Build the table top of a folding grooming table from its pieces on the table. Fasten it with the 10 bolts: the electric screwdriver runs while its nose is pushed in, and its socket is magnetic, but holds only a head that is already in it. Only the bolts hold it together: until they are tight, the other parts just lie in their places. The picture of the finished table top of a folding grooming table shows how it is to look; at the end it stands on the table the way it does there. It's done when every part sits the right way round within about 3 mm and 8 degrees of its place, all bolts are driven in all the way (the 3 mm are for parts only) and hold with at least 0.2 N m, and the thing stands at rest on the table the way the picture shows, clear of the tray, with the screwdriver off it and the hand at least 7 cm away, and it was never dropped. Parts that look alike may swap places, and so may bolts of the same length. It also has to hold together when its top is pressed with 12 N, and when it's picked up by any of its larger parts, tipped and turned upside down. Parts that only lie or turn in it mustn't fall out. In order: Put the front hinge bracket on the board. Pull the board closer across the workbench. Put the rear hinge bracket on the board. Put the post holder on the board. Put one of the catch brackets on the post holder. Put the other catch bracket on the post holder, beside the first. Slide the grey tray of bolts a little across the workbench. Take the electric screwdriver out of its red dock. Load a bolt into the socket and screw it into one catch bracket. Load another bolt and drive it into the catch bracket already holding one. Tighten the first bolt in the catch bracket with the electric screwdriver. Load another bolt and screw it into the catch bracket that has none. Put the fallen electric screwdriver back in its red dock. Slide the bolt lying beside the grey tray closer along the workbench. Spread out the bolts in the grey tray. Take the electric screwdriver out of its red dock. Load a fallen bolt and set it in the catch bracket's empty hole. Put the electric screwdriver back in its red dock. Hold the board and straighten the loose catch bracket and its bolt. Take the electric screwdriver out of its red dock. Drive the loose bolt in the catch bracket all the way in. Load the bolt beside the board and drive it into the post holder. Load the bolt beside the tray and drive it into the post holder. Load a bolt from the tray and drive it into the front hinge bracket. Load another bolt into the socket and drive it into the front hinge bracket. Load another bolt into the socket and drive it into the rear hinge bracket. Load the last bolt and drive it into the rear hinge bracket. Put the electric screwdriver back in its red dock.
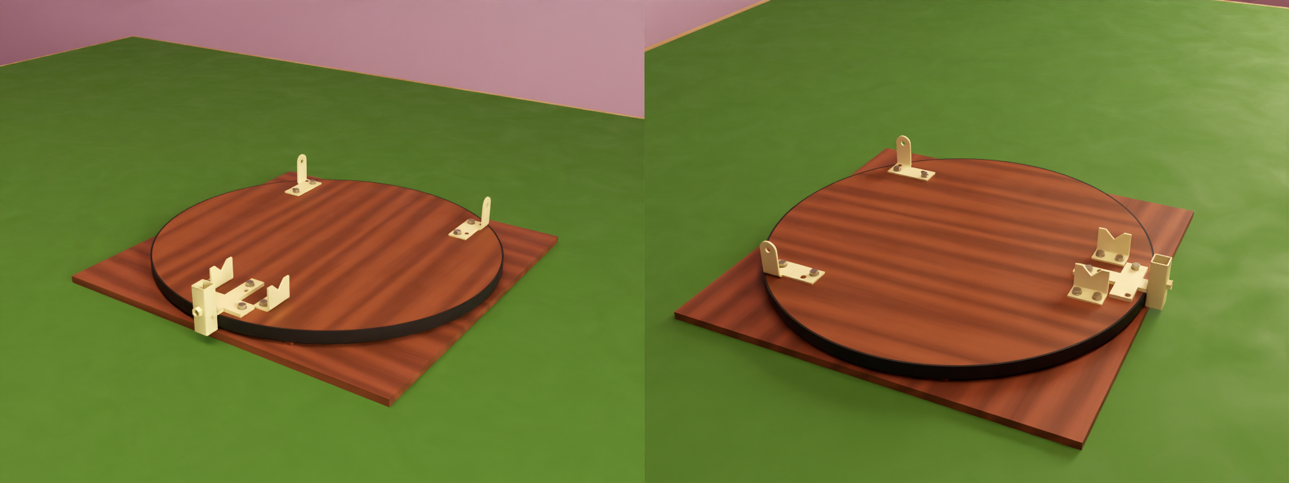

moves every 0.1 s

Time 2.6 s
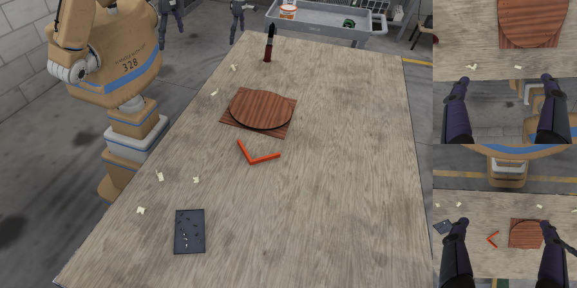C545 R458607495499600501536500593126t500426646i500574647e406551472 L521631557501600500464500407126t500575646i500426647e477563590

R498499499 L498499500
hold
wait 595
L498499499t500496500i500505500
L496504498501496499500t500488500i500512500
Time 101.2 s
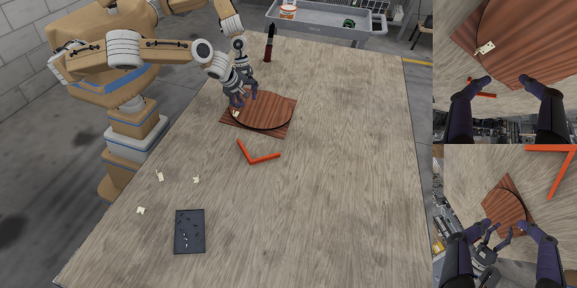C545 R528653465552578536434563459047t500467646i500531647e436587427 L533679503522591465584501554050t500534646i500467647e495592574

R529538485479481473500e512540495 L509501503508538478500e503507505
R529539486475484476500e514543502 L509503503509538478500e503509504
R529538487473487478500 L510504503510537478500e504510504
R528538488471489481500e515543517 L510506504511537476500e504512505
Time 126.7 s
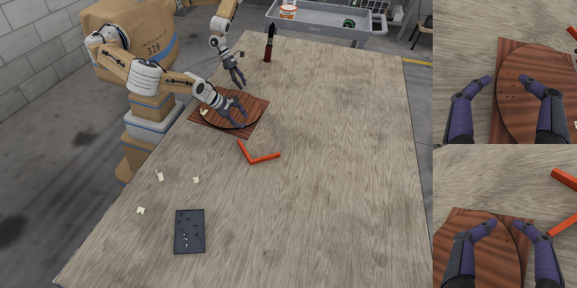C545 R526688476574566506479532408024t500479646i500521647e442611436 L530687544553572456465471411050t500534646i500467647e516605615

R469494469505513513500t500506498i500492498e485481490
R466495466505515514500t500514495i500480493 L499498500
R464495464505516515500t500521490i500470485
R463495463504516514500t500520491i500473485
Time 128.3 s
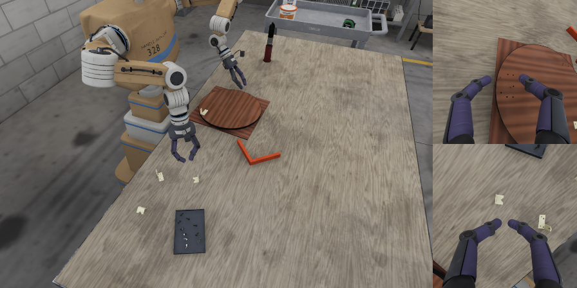C545 R471684420510596475406501467010t500486646i500513647e417596424 L530687544553572456465471411050t500534646i500467647e516605615

hold
hold
hold
hold
B497499500
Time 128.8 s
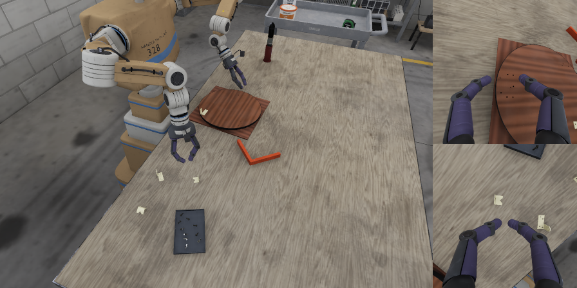C545 R471684420509596475406501467010t500486646i500513647e418596424 L530687544553572456465471411050t500534646i500467647e516605615

B487494500
B473488500
B461482500
B456480499
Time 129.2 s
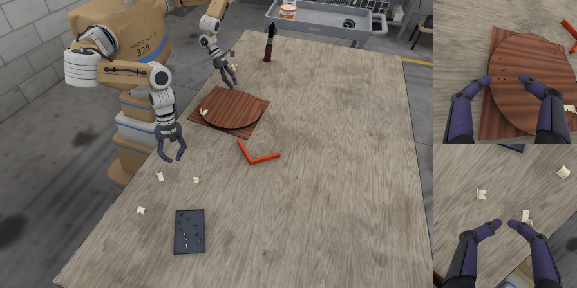C545 R460684419509596474405500467010t500486646i500513647e405596423 L518687543553572456465471411050t500534646i500467647e505604614

B455480499
B462483499
B475489500
B490495500
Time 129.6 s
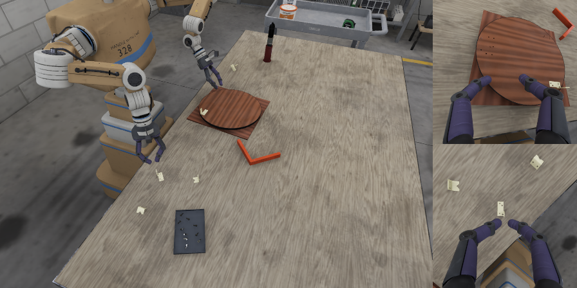C545 R441684418510596475405501467010t500486646i500513647e389596422 L500687542553572456465471411050t500534646i500467647e488605613

hold
hold
hold
hold
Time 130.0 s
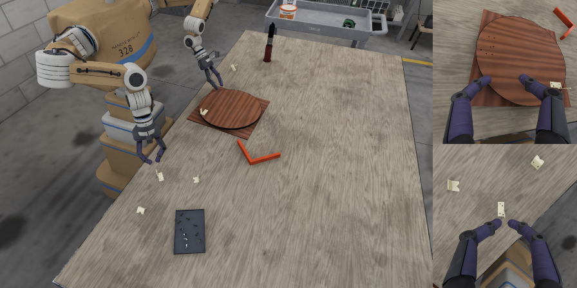C545 R441684418509596475405501467010t500486646i500513647e388596422 L500687542553572456465471411050t500534646i500467647e487605613

hold
hold
hold
hold
hold
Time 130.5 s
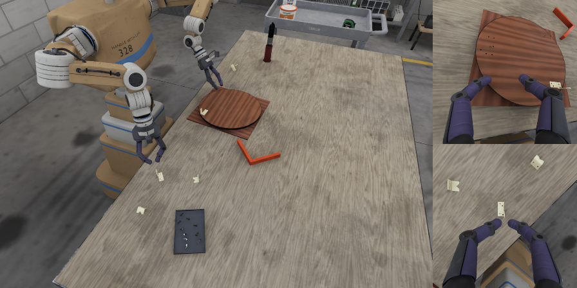C545 R442684418509596475405501467010t500486646i500513647e388596422 L500687542553572456465471411050t500534646i500467647e487605613

hold
hold
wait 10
R500507502
R501518502
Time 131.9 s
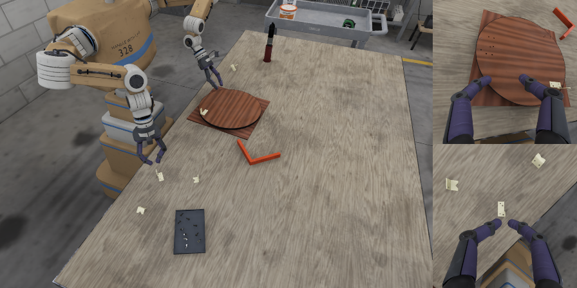C545 R442687418509596475405501468010t500486646i500513647e388597422 L500687542553572456465471411050t500534646i500467647e487605613

R500517502500499500500
hold
hold
hold
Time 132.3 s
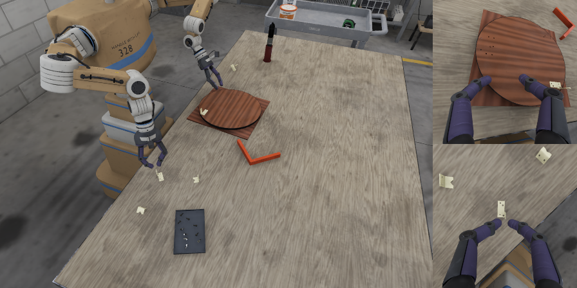C545 R442690418510596475406501467010t500486646i500513647e389599422 L500687542553572456465471411050t500534646i500467647e487605613

hold
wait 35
R500499501
R500501500
R499504498
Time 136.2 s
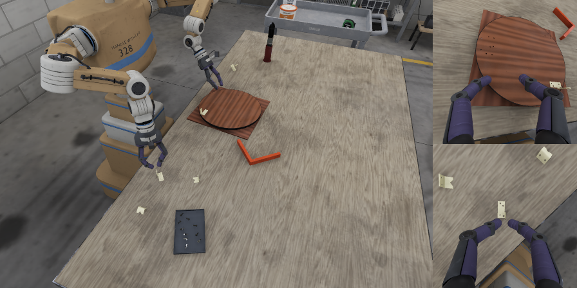C545 R442691418510596475406501467010t500486646i500513647e390599422 L500687542553572456465471411050t500534646i500467647e487605613

R499507497
R499509496
R500509497
R501509498
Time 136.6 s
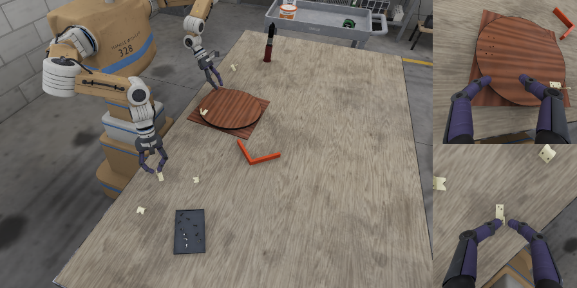C545 R442696416509596475406501467010t500486646i500513647e390602421 L500687542553572456465471411050t500534646i500467647e487605613

R501506499e505509500
R500504500
R499501501500501500500
hold
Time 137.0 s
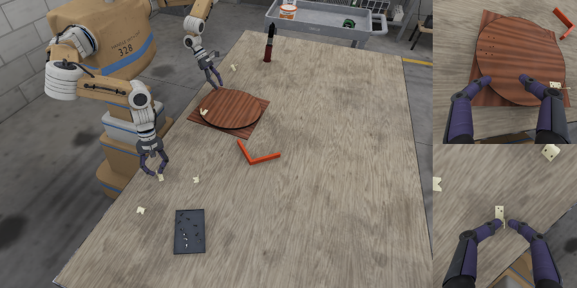C545 R443698416509596475405500467010t500486646i500513647e391604421 L500687542553572456465471411050t500534646i500467647e487604613

hold
Rt500504500i500496500
Rt500505500i500495500
Rt500505500i500495500
Rt500505500i500495500
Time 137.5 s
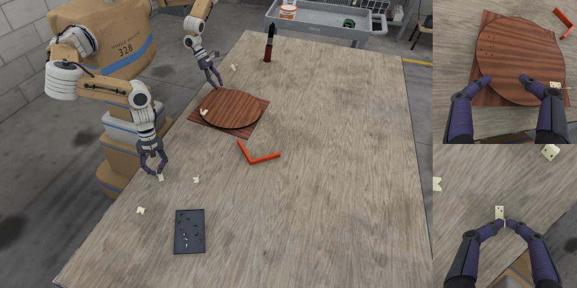C545 R443698416509596475405500467001t500491646i500509647e391604421 L500687542553572456465471411050t500534646i500467647e487604613

Rt500501500i500499500
Rt500505498i500493497
Rt500508496i500487494
Rt500511495i500484492
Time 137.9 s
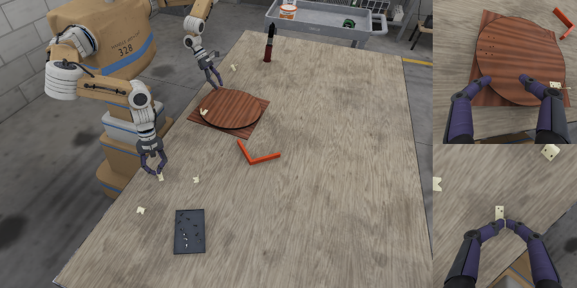C545 R443698416509596475405500467000t500493646i500507646e391604421 L500687542553572456465471411050t500534646i500467647e487604613

Rt500510495
Rt500510495
Ri500485493
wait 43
R500495501
R500491501500501500500
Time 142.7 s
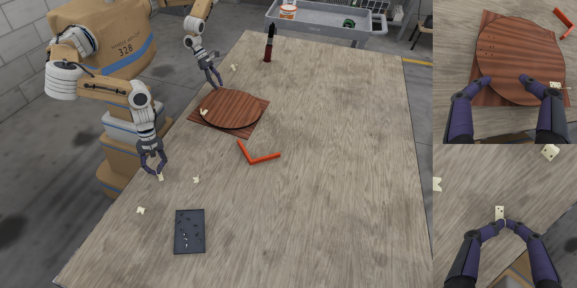C545 R443697416509596475405500467000t500494645i500506646e391604421 L500687542553572456465471411050t500534646i500467647e487604613

R501487502501504499500
R503485504501509498500
R506485507503517496500
R509488510505526494500
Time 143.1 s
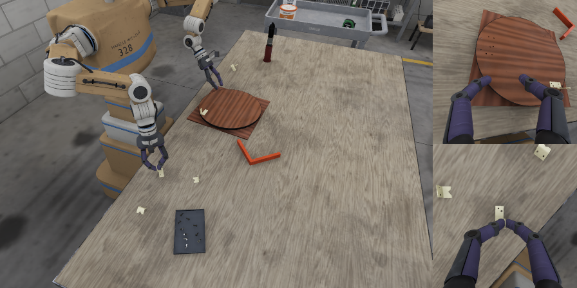C545 R444693417509597476403503477000t500494645i500506646e391602422 L500687542553572456465471411050t500534646i500467647e487604613

R512492512506533493500
R515494513507538493500
R516495514508541493500e517498509
R516496515508543493500
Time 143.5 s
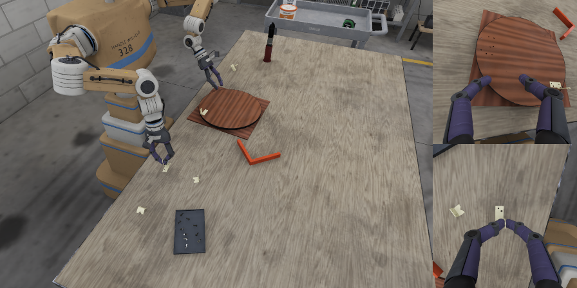C545 R451690423507598483408513537000t500494645i500506646e396602424 L500687542553572456465471411050t500534646i500467647e487605613

R515495516508543493500
R515495517508543493500e515499508
R515496516508542495500
R516495515509542495500
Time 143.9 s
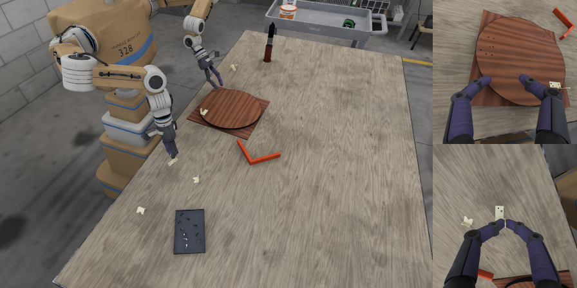C545 R458688429507599490450512586000t500494645i500506646e402602427 L500687542553572456465471411050t500534646i500467647e487604613

R515497514509542496500e513501508
R515497514509541497500
R515495514508541497500e513502509
R515495514509542498500
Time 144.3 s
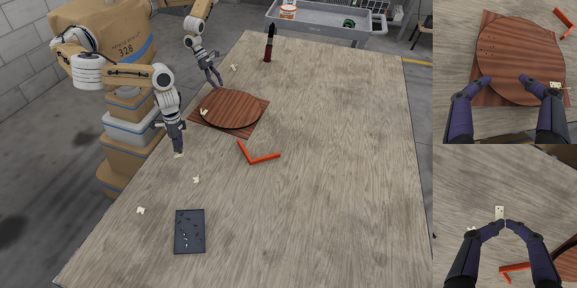C545 R464688434508600498504502600000t500494645i500506646e407603430 L500687542553572456465471411050t500534646i500467647e487605613

R515495514510542499500e513502509
R515496514510542499500
R515496514510542500500
R515497515510542501500e514504511
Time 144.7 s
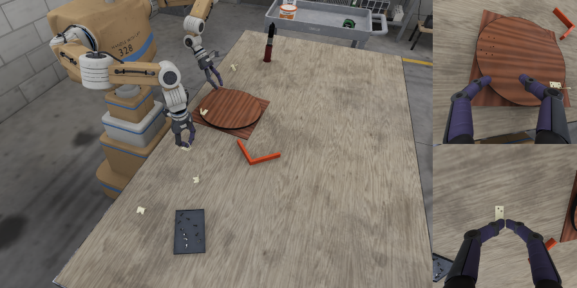C545 R472686441511599508568486572000t500494645i500506646e411604433 L500687542553572456465471411050t500534646i500467647e487605613

R515497515510542502500
R515497516510542503500
R514498516511540504500e514504514
R516496515511540504500
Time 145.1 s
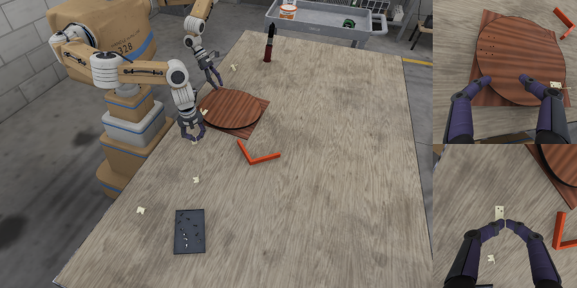C545 R479686448513598516598484515000t500494645i500506646e417606438 L500687542553572456465471411050t500534646i500467647e487604613

R514496513510538504500
R512497513510535505500e511505513
R509498510508527504500
R506497507505519503500
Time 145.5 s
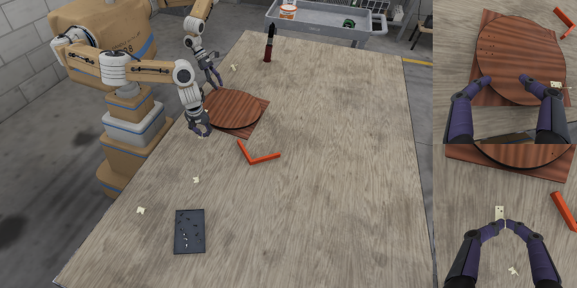C545 R485685453516596522593493464000t500494645i500506646e421608443 L500688542553572456465471411050t500534646i500467647e487605613

R502497505503511502500
hold
hold
R498498501500500499500
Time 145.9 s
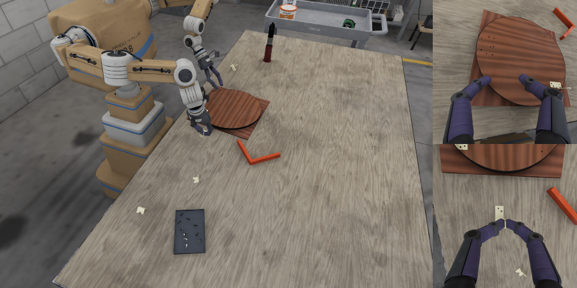C545 R486685454516596524589496455000t500494645i500506646e422608444 L500687542553572456465471411050t500534646i500467647e487605613

hold
R498499501500500500500
hold
hold
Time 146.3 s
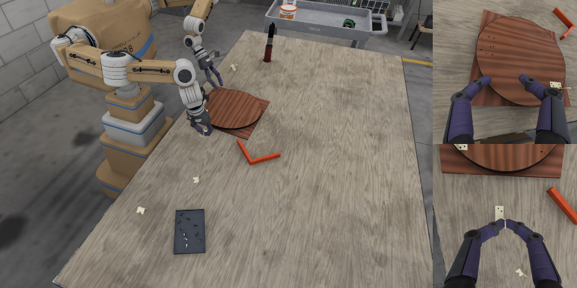C545 R486685454516596524589496455000t500494645i500506646e421608443 L500687542553572456465471411050t500534646i500467647e487605613

hold
hold
B504506500
B511516500
B519527500
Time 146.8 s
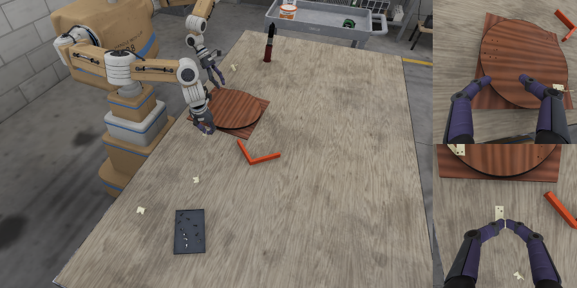C545 R488685455517596524589496454000t500494645i500506646e425608446 L503687543553572456465472411050t500534646i500467647e490605615

B526537500
R500498502 B531544499
B533547499
B533547500
